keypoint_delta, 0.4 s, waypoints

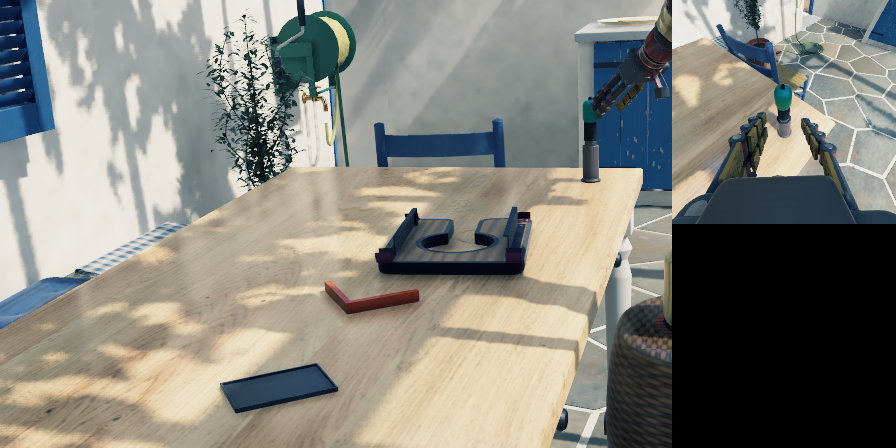R 617 395 2321, -29 65 70, 92 -2 40, 56. Base. Camera 591, -2 26 96, 100 8 0

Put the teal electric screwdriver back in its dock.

R502496499499501498499501499
